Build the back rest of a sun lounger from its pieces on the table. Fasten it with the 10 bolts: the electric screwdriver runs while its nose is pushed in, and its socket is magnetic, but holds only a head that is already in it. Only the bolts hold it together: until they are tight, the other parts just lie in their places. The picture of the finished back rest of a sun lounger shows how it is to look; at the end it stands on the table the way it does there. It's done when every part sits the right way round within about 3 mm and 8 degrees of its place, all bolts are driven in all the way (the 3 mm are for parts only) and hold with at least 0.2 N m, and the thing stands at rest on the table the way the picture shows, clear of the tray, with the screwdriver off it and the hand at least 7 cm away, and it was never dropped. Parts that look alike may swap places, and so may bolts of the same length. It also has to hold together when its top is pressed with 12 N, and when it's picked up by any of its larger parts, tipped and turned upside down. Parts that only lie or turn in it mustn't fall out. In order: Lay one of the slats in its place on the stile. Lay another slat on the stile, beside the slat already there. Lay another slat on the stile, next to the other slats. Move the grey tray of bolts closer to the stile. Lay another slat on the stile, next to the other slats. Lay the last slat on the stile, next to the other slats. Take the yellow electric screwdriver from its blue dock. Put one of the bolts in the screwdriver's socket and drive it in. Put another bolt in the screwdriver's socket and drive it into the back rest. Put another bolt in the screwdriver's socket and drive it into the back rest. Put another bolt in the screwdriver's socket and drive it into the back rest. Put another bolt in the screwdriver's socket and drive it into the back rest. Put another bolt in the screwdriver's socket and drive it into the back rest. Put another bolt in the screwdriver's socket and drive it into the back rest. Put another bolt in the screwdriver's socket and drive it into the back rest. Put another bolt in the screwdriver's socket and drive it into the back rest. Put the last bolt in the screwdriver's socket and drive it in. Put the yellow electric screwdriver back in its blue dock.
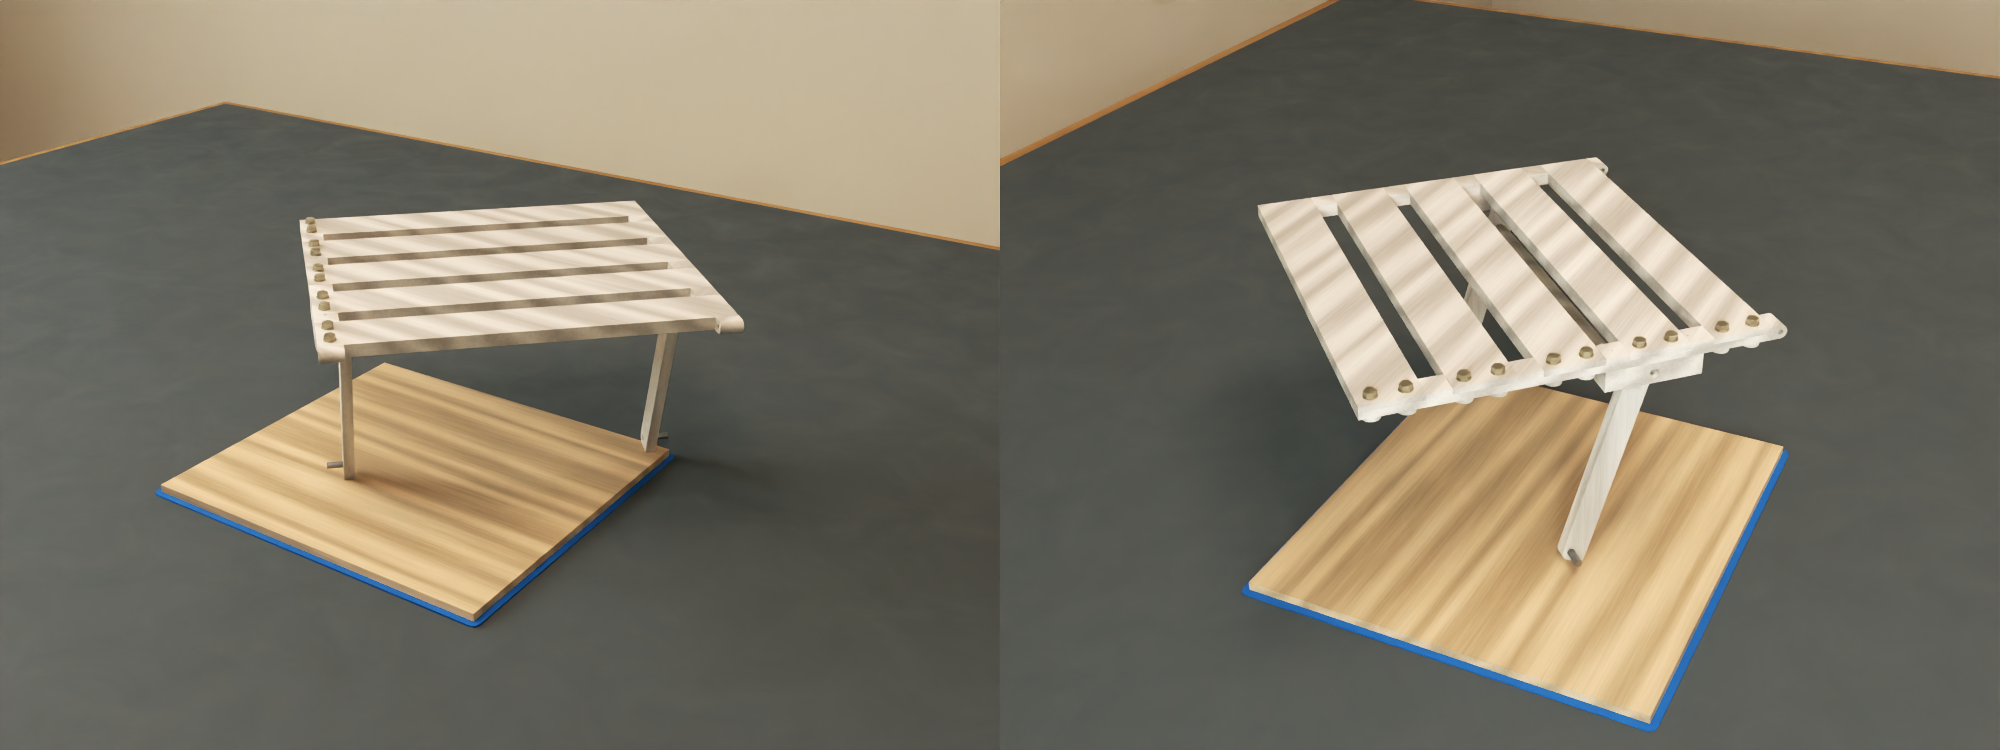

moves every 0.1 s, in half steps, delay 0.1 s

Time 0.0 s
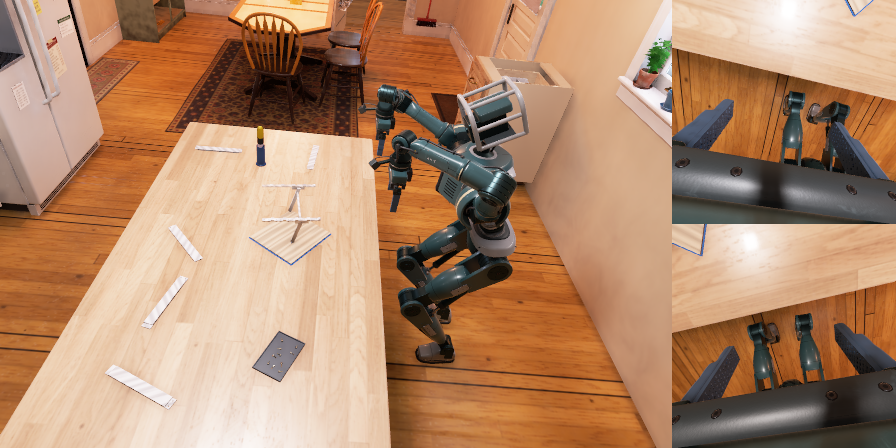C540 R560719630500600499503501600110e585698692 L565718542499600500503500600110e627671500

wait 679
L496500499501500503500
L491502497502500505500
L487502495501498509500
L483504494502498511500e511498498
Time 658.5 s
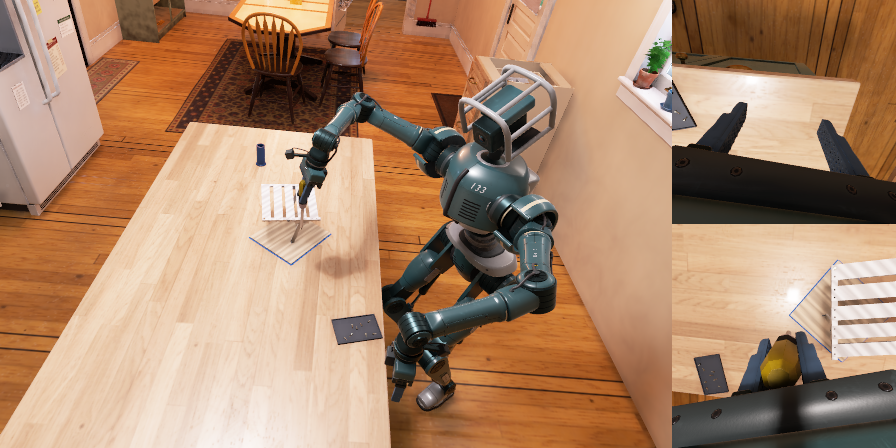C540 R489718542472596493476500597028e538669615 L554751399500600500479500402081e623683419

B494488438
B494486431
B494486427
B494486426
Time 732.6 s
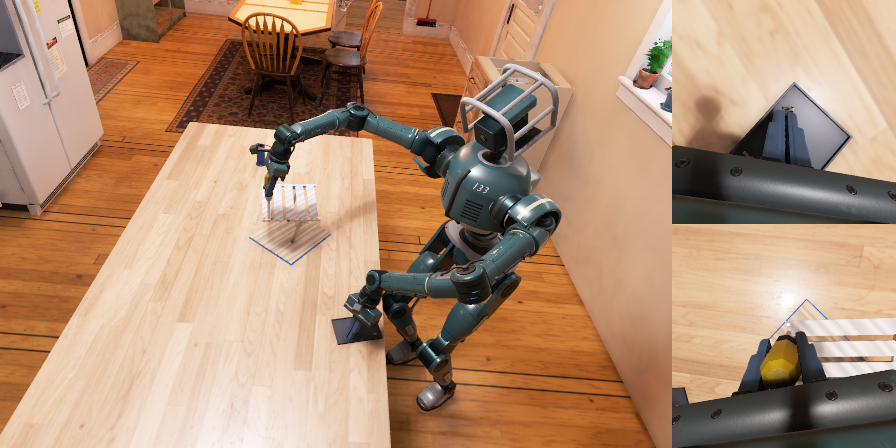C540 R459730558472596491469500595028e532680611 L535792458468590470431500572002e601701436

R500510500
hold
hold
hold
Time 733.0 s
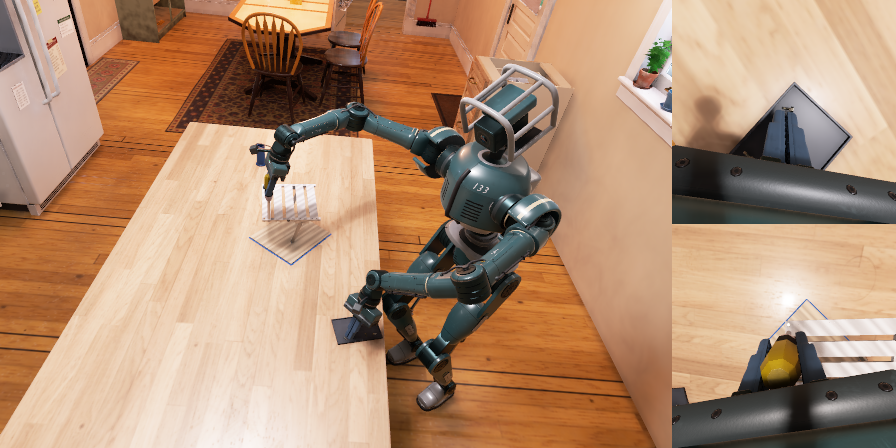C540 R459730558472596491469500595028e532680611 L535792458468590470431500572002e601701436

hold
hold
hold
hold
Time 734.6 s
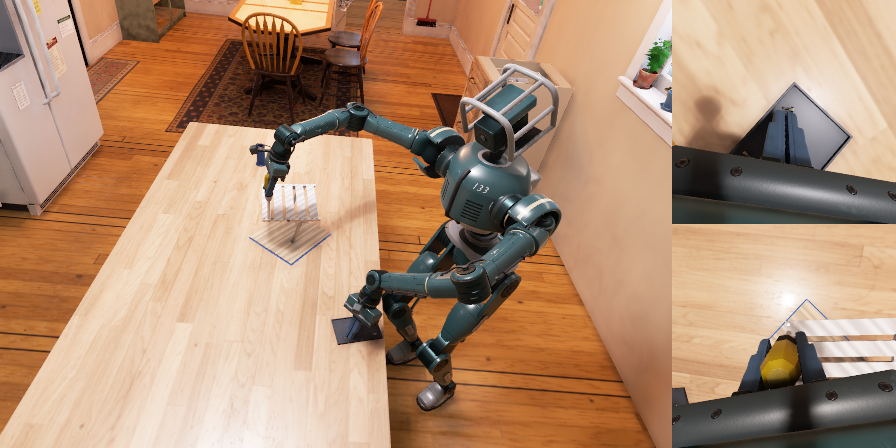C540 R459730558472596491469500595028e532680611 L535792458468590470431500572002e601701436

hold
hold
L498500499
L499494497
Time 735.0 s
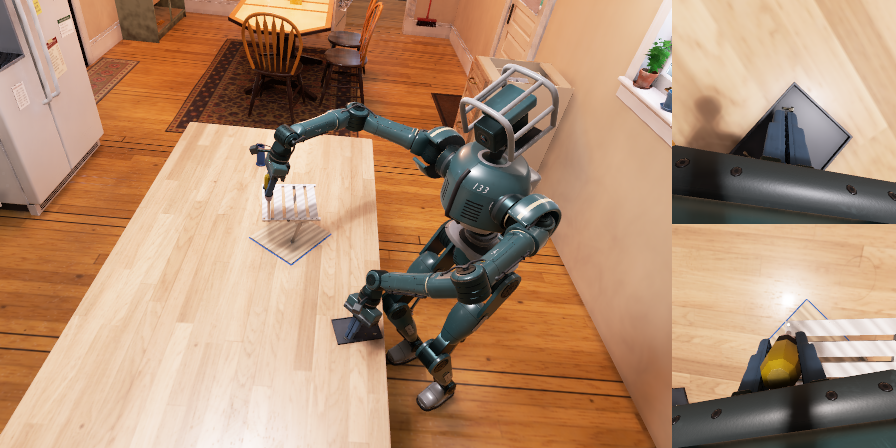C540 R459730558472596491469500595028e532680611 L535792458468590470431500572002e601701436

R500510500 L500488500
L499478502503498499500
L496470505508492501500
R500512500 L494462511516484502500
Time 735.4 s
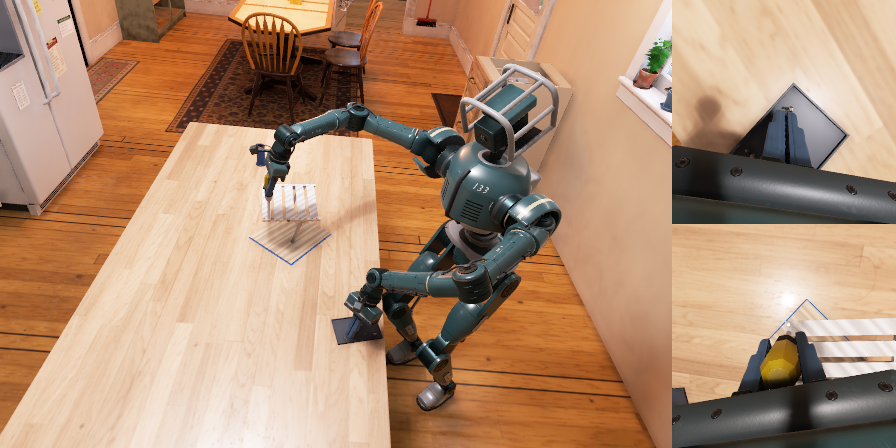C540 R459730558472596491469500595028e532680611 L535788458469590471430499572002e602698435

L493460521522476504500
L487460531526470503500
L483464541529468502500
L480468548529468502500
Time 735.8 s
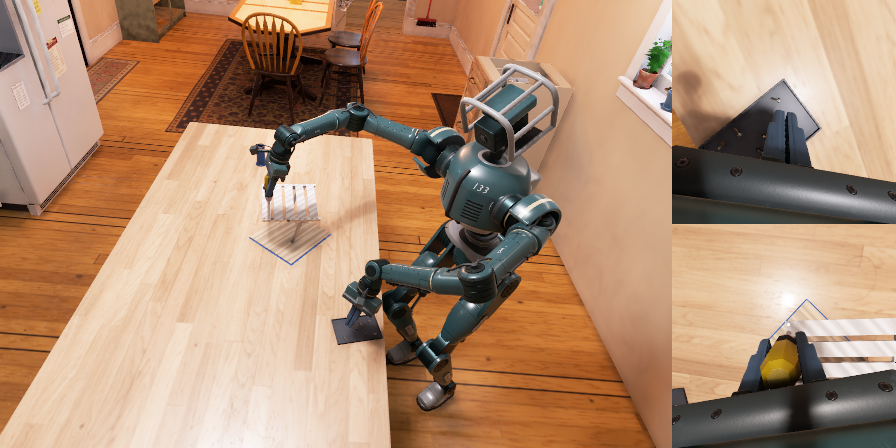C540 R459731558472596491469500595028e532680611 L533780464471594481418485555002e603696434

R500512500 L479472552530468500500
L477474553528468499500
L477476553526470499500
L476476555527470497500
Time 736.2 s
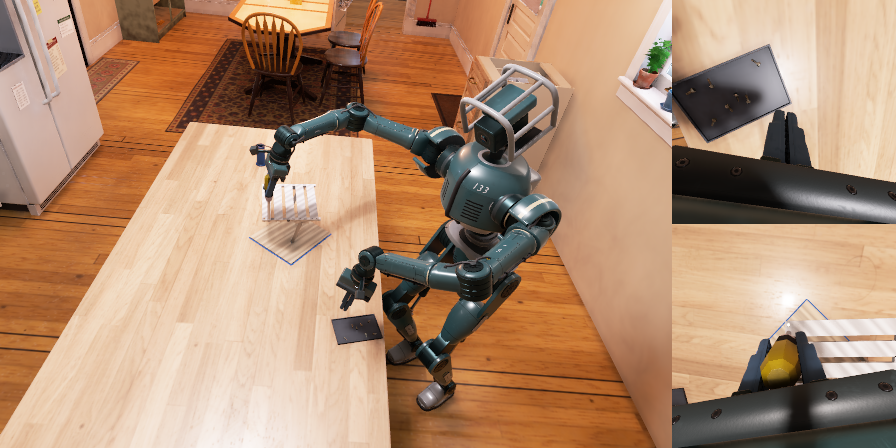C540 R459731558472596491469500595028e532680611 L529774473473596494408476533002e601697436

R500512500 L475478553527470495500
L476482555525470494500
L476482555524470494500
L475480557524468492500
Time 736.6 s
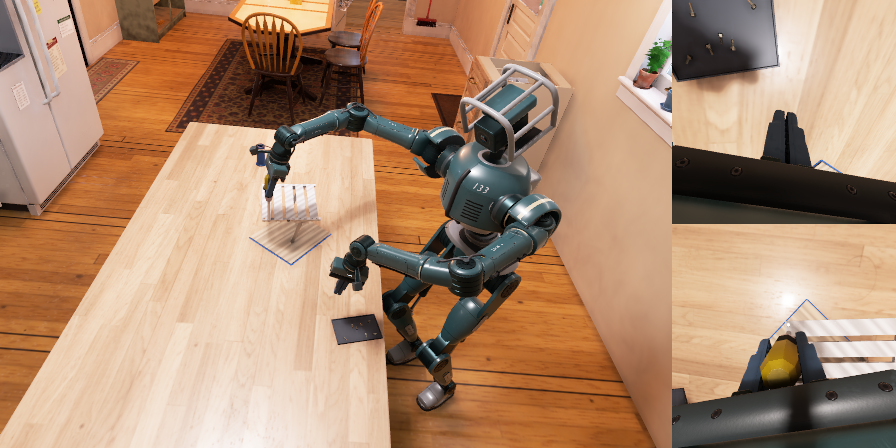C540 R459731558472596491469500595028e532680611 L523769485476597507403475506002e597699441

L475480557527468491500
L476480555527468491500
L477478553526466488500
L479478548524466485500
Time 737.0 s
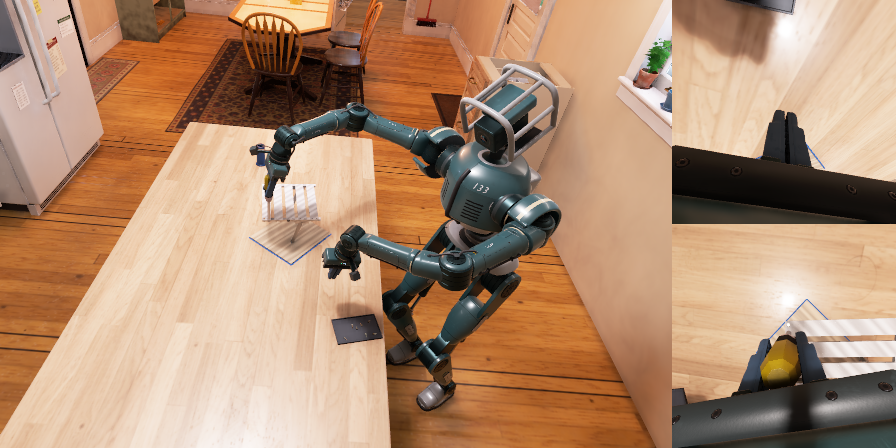C540 R459731558472596491469500595028e532680611 L518764498479596520404484477002e593701448

L483480541524470487500
L489484526518480492500
L493488514511486493500
hold
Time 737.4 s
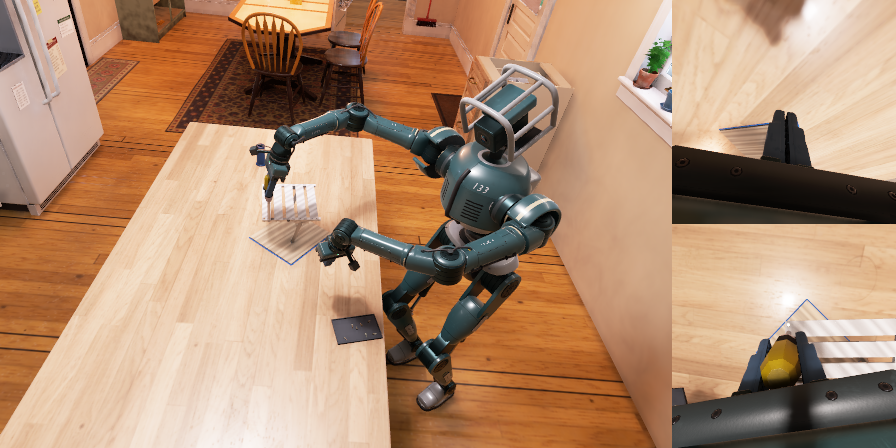C540 R459731558472596491469500595028e532680611 L514760506482593532410498456002e590702453

L497500501
hold
hold
hold
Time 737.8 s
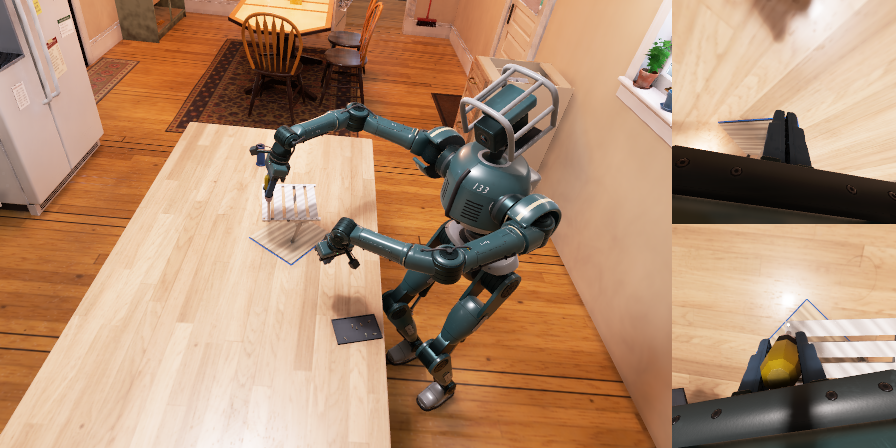C540 R459731558472596491469500595028e532680611 L514759507482593534412500453002e590702454

hold
hold
hold
hold
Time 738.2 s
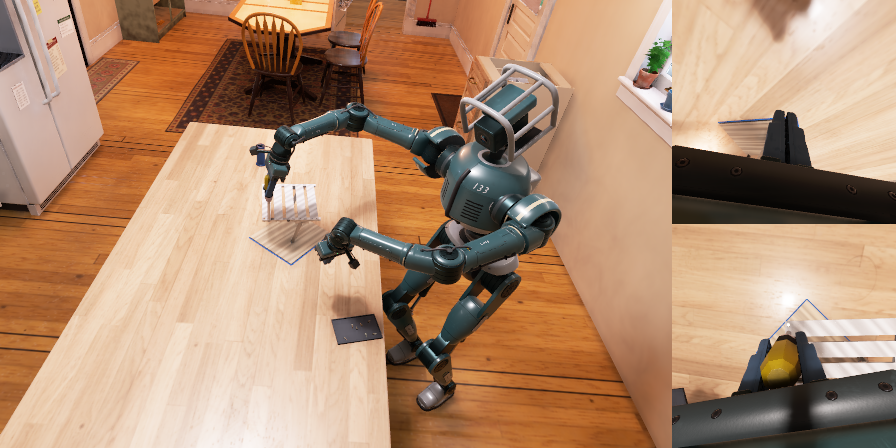C540 R459731558472596491469500595028e532680611 L514759507482593533412500453002e590702454

hold
hold
R506508500500500506500
R515506499501500515500
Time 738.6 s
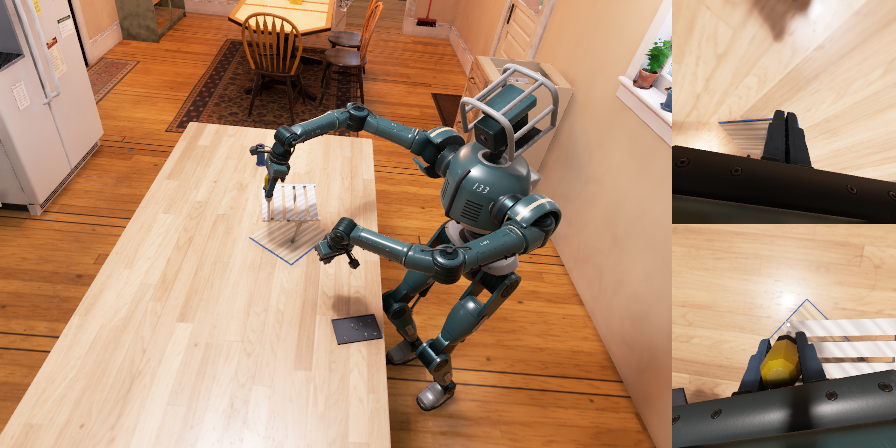C540 R459731558472596491469500595028e532680611 L514759507482593533412500453002e590702454

R523504500502500524500
R530504500502500530500
R533506501500500534500e527498554
R533510501500500536500
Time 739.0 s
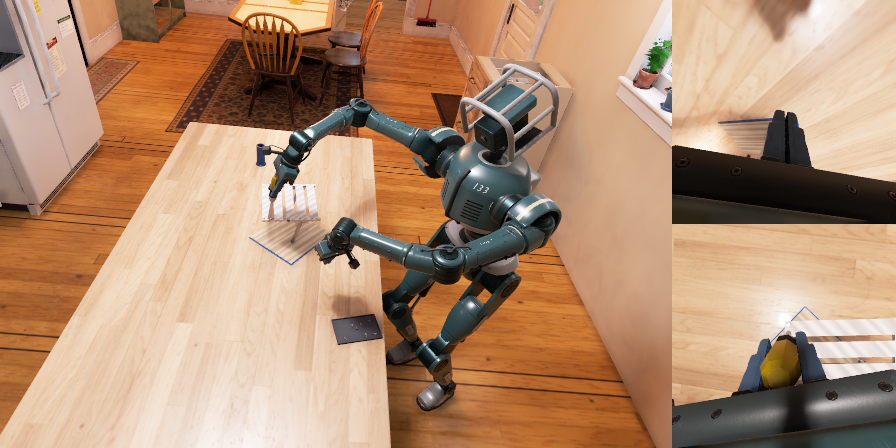C540 R464731558456589492470493595028e535680621 L514759507482593533412500453002e590702454

R534510500502500535500
R532510499501500532500
R526502499501500522500
R517490500
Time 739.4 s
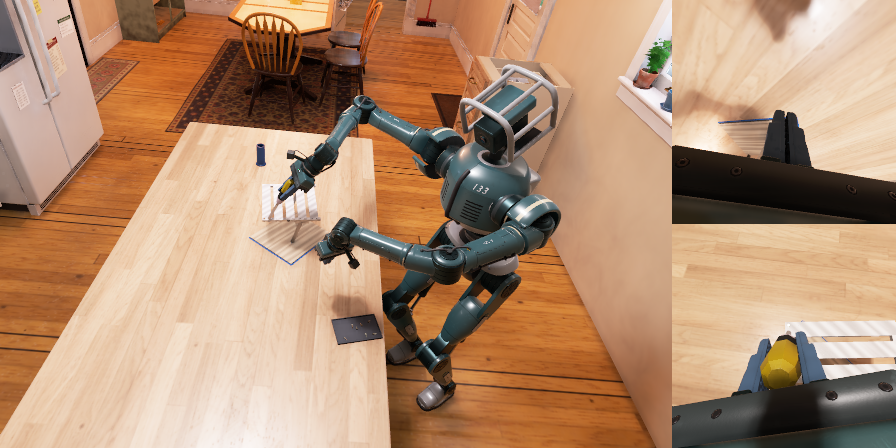C540 R473732558432573492473485595028e540682630 L514759507482593533412500453002e590702454

R513478500
R511474498
R509482499
hold
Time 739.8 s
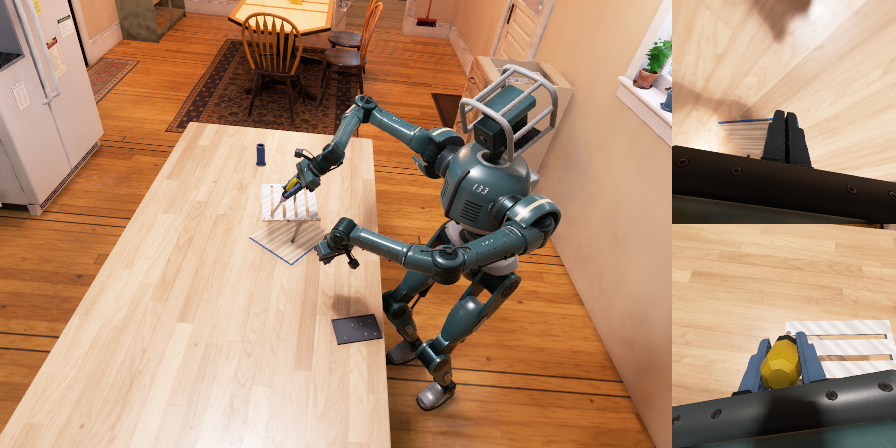C540 R475729558431572493473484595028e541681631 L514759507482593533412500453002e590702454

hold
hold
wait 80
R500496500498502499500
R498490499495508496500
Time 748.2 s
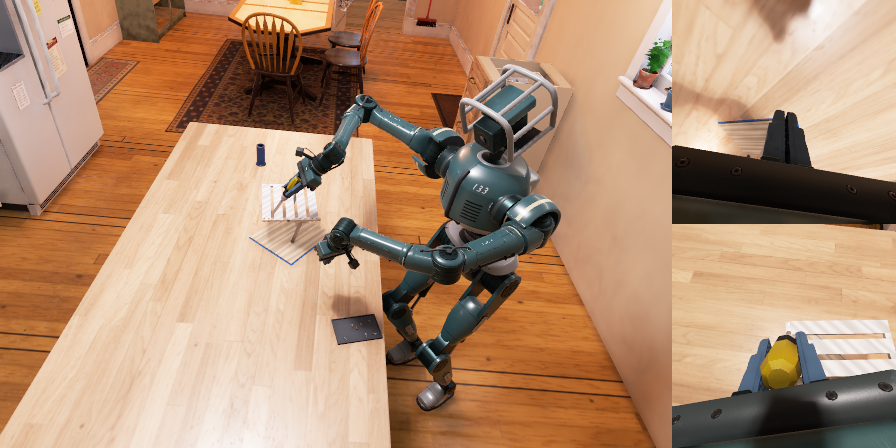C540 R476728558431572492473484595028e541681631 L514759507482593533412500453002e590702454

R494482500493516489500
R480476501488530481500
R464474504482544474500
R452480504481554470500
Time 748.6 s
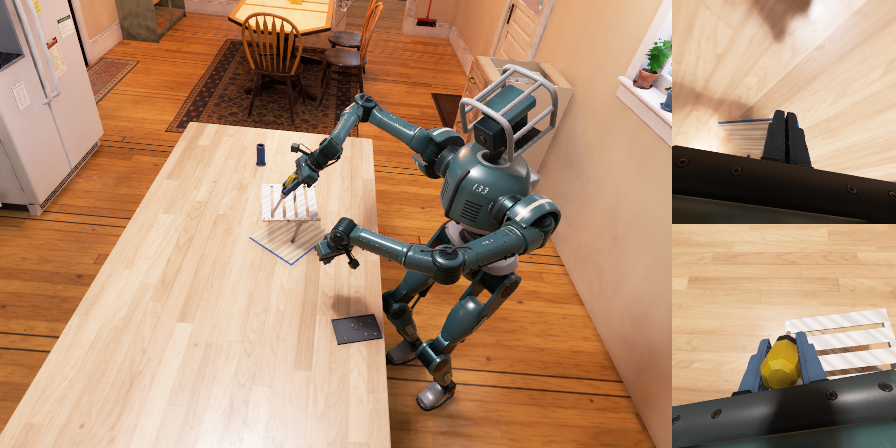C540 R474725558437578497485492599028e539679627 L514759507482593533412500453002e590702454

R444486503483558470500e470480419
R441496504487560472500 Le499492502
R447502506490560475500e473498405
R459514507492552480500 Le498496499
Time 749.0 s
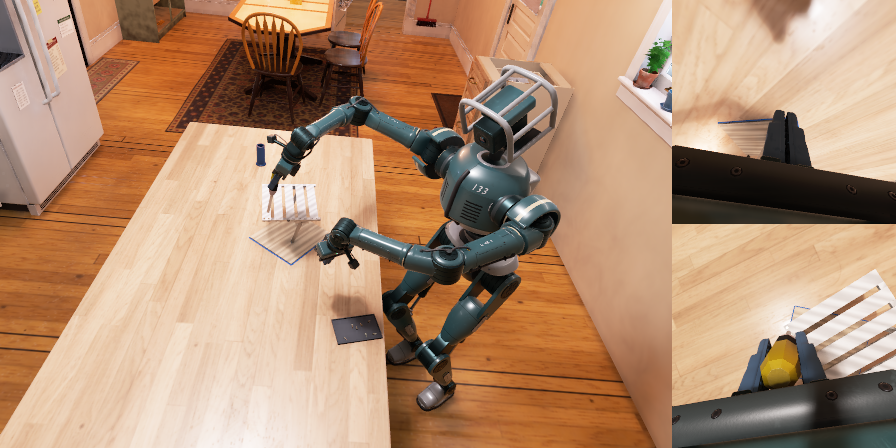C540 R462723558459591509528503596028e533674611 L514759507482593533412500453002e590702454

R471524504495542483500
R484516503497526490500
R495512502499512496500
hold
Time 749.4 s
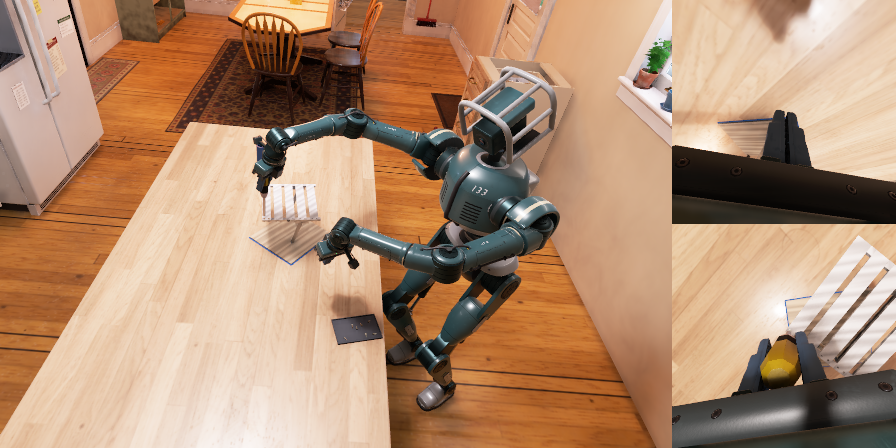C540 R456727559475596516556501583028e530679594 L514759507482593533412500453002e589701454

hold
hold
hold
hold
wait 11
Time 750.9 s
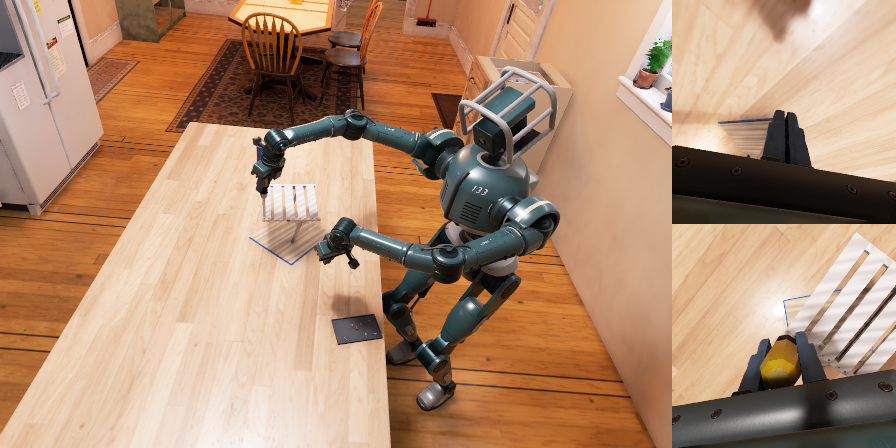C540 R456727559476596516558501582028e529679594 L514759507482593533412500453002e589701454

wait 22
R500500500
R500504500
R500508500
R502508501500504500500
R502506501500506500500
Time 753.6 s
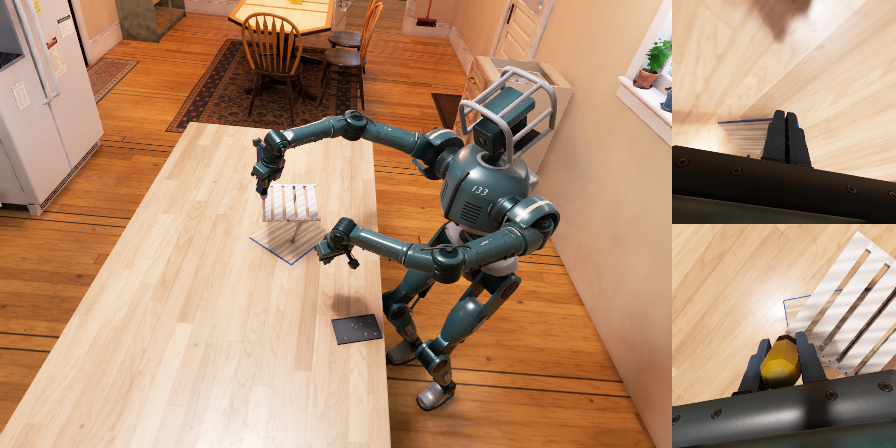C540 R456729559476596516558500581028e529680594 L514759507482593533412500453002e589701454

R500504500500506500500
R500504500500506500500
R503502499500506500500
R502502501500508500500
